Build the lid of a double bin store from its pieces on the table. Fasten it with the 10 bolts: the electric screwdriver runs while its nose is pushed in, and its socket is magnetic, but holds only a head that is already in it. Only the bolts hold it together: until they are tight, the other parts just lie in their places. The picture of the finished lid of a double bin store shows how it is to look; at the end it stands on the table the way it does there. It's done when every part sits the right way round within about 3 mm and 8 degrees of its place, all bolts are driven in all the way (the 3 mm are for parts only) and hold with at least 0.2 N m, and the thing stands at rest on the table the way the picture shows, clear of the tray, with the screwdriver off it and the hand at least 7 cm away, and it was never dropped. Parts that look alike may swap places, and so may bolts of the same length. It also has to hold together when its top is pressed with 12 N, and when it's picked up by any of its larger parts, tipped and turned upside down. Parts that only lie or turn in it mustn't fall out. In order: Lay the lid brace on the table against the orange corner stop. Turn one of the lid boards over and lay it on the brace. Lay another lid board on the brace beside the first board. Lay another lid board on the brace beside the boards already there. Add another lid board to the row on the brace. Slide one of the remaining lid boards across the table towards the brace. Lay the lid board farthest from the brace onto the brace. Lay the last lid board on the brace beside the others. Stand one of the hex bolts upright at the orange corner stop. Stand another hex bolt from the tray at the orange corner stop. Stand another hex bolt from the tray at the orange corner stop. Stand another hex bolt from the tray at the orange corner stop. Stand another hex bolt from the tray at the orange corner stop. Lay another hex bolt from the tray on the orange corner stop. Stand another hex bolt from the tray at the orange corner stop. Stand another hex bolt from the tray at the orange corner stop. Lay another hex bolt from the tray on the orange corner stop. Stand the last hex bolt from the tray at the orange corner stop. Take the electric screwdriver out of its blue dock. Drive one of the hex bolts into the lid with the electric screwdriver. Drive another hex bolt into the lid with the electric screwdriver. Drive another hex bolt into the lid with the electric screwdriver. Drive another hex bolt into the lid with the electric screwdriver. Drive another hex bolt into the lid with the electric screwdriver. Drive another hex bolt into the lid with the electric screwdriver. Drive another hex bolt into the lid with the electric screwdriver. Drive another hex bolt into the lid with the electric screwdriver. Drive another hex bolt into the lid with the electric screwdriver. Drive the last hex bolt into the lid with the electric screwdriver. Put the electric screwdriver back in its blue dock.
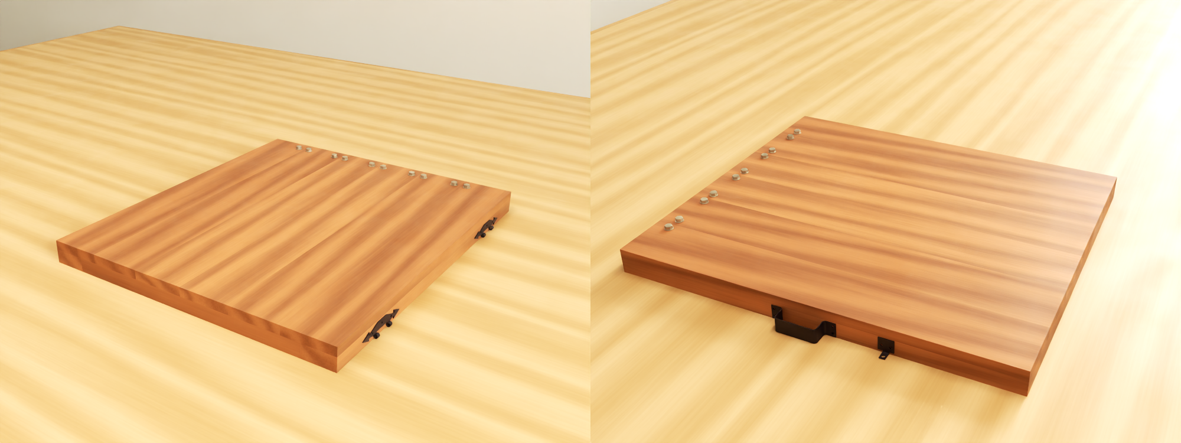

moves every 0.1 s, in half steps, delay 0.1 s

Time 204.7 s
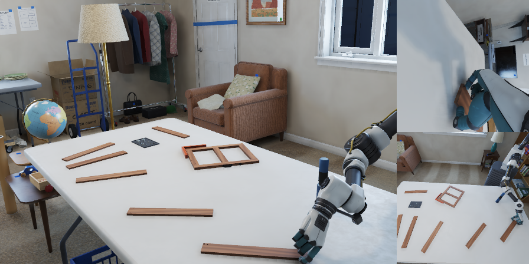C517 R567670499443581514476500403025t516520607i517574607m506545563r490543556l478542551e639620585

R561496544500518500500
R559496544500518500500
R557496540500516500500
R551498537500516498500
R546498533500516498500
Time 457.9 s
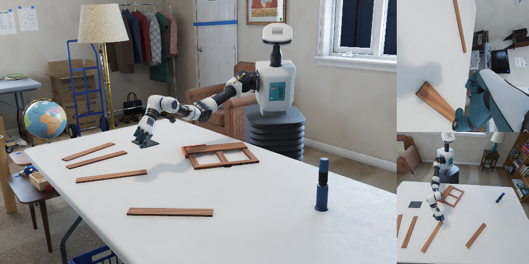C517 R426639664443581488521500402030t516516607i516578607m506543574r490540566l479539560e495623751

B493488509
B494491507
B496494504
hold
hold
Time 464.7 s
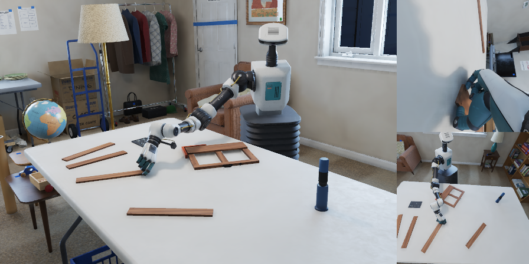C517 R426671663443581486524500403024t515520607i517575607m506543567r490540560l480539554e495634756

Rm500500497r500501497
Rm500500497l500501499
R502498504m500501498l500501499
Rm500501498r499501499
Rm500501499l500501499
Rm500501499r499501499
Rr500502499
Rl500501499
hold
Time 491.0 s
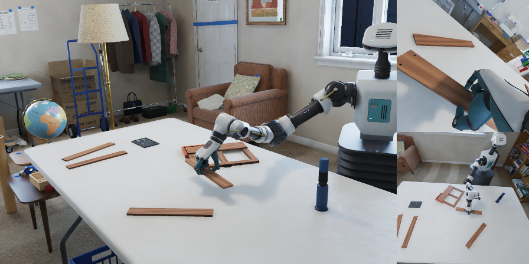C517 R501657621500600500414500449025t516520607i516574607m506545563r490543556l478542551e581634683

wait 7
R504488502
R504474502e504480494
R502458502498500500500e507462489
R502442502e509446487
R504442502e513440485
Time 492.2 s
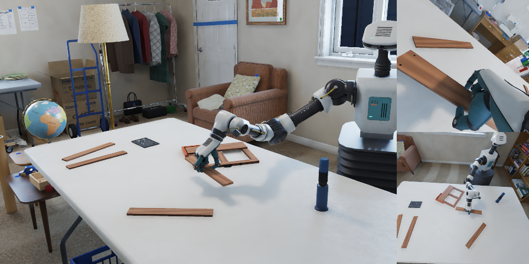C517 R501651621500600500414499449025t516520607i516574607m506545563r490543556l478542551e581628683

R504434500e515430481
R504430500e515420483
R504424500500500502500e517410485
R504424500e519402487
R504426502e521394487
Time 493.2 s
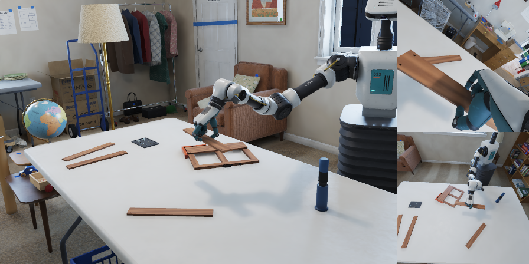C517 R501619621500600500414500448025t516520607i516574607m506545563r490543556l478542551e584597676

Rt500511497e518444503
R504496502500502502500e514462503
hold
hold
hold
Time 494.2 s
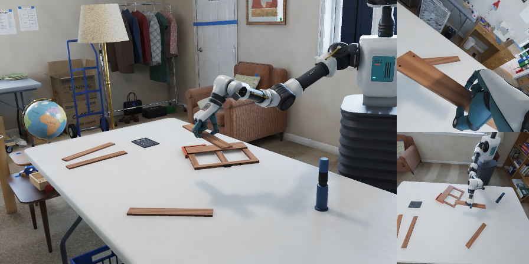C517 R501618621500600500414500449025t516520607i516574607m506545563r490543556l478542551e587591677

R507498514
R510504529500504500500
R511510547500512500500
R512516561500522500500
R512518567500530500500
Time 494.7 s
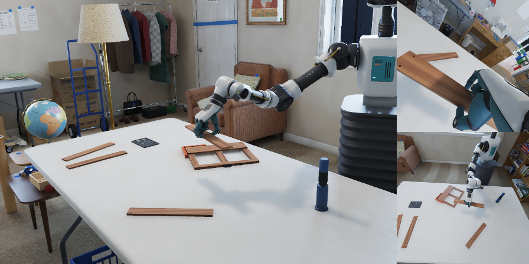C517 R503621629499600501410500456025t516520607i516574607m506545563r490543556l478542551e586595687

R513520569500536500500
R514518565500538500500
R516520563500540500500
R518520561500540500500
R516520561500540500500
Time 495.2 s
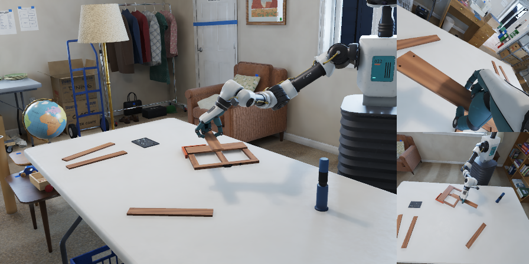C517 R506627646499600500401499488025t516520607i516574607m506545563r490543556l478542551e587597705

R516520561500540498500
R516518559500540498500
R516518559500538500500
R516520559500538500500
R514520559500540500500
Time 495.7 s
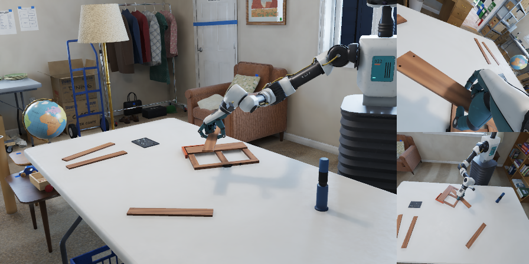C517 R509633661499600500402499522025t516520607i516574607m506545563r490543556l478542551e587594717

R514520557500540500500
R514520557500540500500
R514522557502538500500
R514522559502540498500
R512522559500540500500
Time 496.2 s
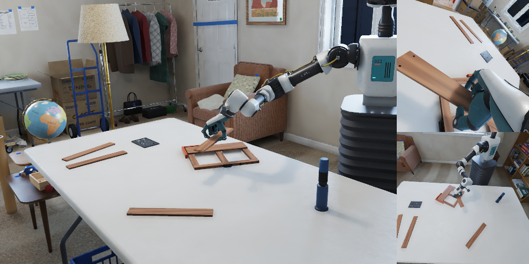C517 R512640675500600500416499554025t516520607i516574607m506545563r490543556l478542551e587590724

R512522559500540500500
R514524559500538500500
R514524559500538500500
R514524561500538500500
R514526559502538498500
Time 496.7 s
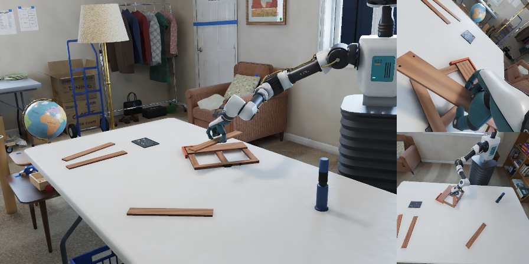C517 R514647690499600500438500579025t516520607i516574607m506545563r490543556l478542551e587586729

R512526555502536500500
R511528549500532500500
R511526547500528500500
R511528543500526500500
R512530537500522500500
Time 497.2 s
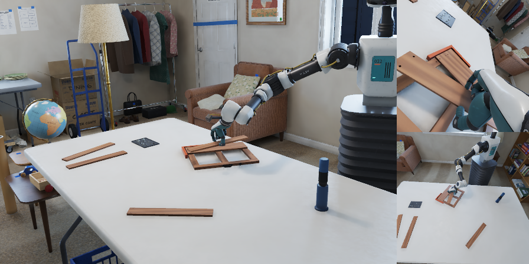C517 R516655703500600500462500593025t516520607i516574607m506545563r490543556l478542551e588588730

R510528531500514500500
R508526524502508500500
R507522516
R507518508
R502506502
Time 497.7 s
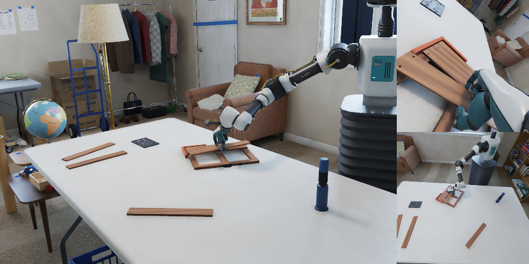C517 R517662708500600501469499595025t516520607i516574607m506545563r490543556l478542551e591592729

R502500500
hold
hold
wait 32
Rt501511498
hold
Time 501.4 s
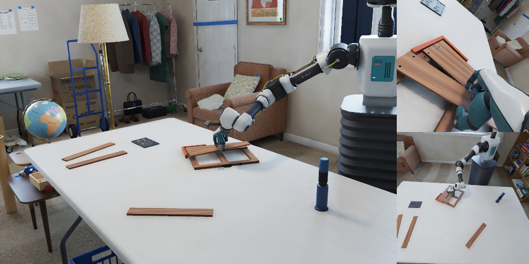C517 R517663708500600501469499595025t516520607i516574607m506545563r490543556l478542551e591593729

hold
Rt501511497
hold
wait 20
R504496500498500502500
R506502500496500504500
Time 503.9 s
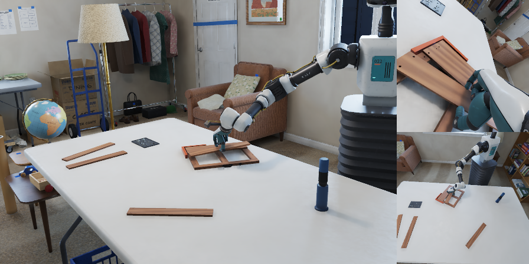C517 R517663708500600501469499595025t516520607i516574607m506545563r490543556l478542551e591593729

R510508497496500506500
R512514497496500506500
R510516497494500506500
R506512500
R504508500
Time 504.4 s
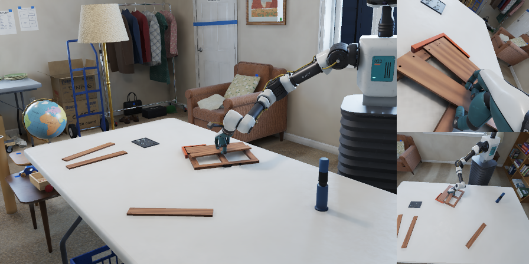C517 R519667708495600497469502595025t516520607i516574607m506545563r490543556l478542551e592593732

R502502500
R502500502
R502500502
hold
R504498500
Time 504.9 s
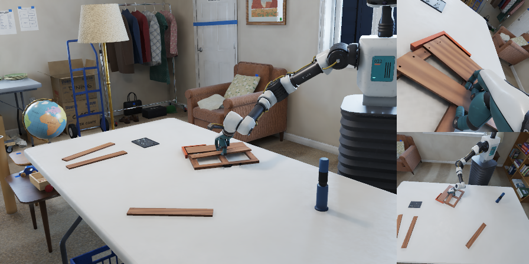C517 R519668708495600497469501595025t516519607i516574607m506545563r490543556l478542551e593595731

R504498500
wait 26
Rt501505499i501495499
Rt500499500i500501500
Rt499498500i500502500
hold
Rt499499500
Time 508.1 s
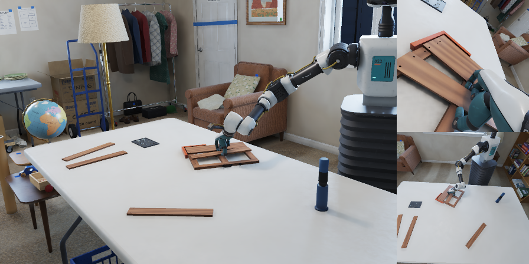C517 R519668708495600497469501595028t515517607i516576607m506545563r490543556l478542551e593595731

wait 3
R502496500504500500500i499501500
R502494498510500499500
R502492496514500499500
R502490496514500499500m500500501
R502490496514500499500t501500500m500499503r500499502l500499501
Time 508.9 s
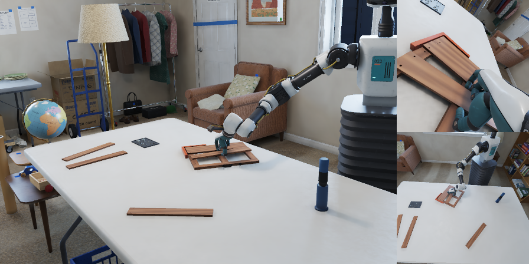C517 R519668708496600505469494595029t515517607i516577607m506545563r490543556l478542551e594600726

R504490496514500499500m500499507r500499504l501497503
R504492500512502501500m500498507r501497505l501498505
R501494508506506502500t500499500m500500506r500499506l500499503
R499496514502508500500m500500505r500500504l500500502
R499496516500510500500r500501503l500500502
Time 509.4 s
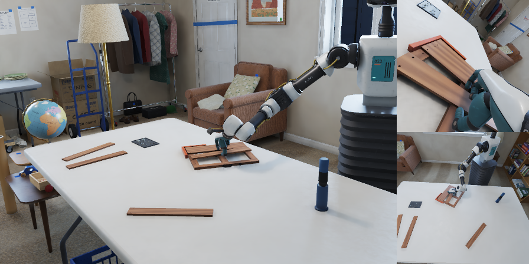C517 R518667709496599512472487595029t516516607i516577607m506544572r490540563l478539555e595603721

R499494516500512500500r500500502
R499494514500512500500r500500502
R499494514500510500500l500500502
R501496512500508500500r500500501
R501496510
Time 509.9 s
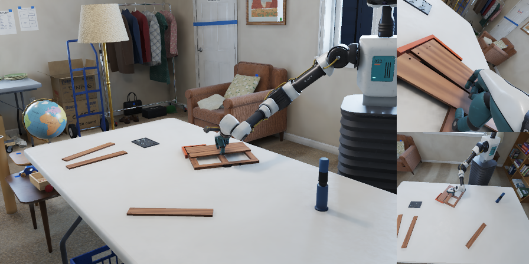C517 R518666713498599512481487597029t516516607i516577607m506544574r490541565l478539558e594602720

Rt500501499l501500501
hold
hold
hold
hold
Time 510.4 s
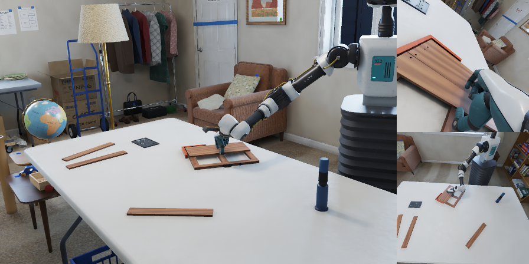C517 R517666713498599512481487597028t516517606i516577607m506544574r490540566l479539559e594602720

Rt500499500
hold
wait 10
R504496502
hold
hold
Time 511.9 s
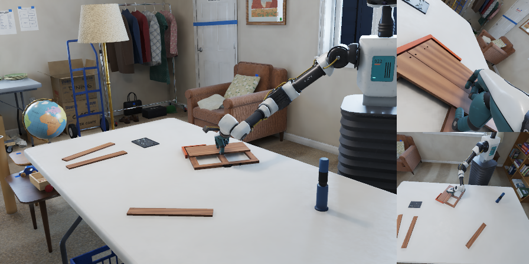C517 R518667713498599512481487597029t516516607i516577607m506544574r490540566l479539559e594602720

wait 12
Rt499500500
hold
hold
hold
R502496502
Rt501500500
hold
hold
hold
hold
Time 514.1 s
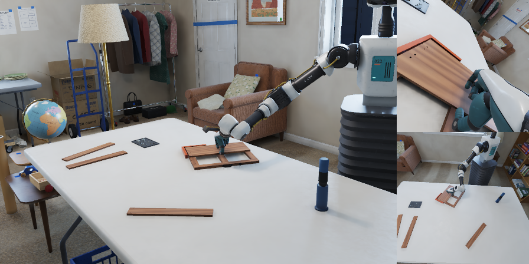C517 R518667714498599512481487597029t516516607i516577607m506544574r490540566l479539559e594602720

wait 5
R504494496
R504490494
R505486490
R505478488
R505472486
R503466488
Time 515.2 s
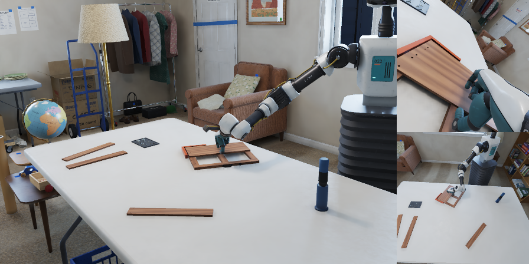C517 R518664711498599512481487597029t516516607i516577607m506544574r490540566l479539559e593601721

R503466490
R503468492
R503472492
R504478494
hold
